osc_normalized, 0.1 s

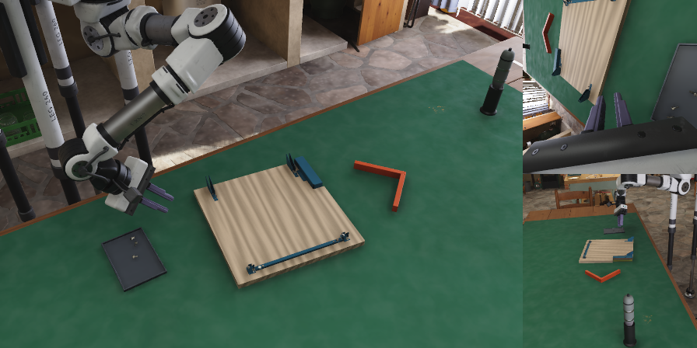R 530 -239 86, 43 49 -76, -3 -83 -55, 17. Base. Camera 1086 -854 896, -34 66 -67, 89 46 0

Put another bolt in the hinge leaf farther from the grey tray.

[-0.017, -0.066, 0.003, -0.033, -0.137, 0.127, 0.68, 0.000, 0.000, 0.000]
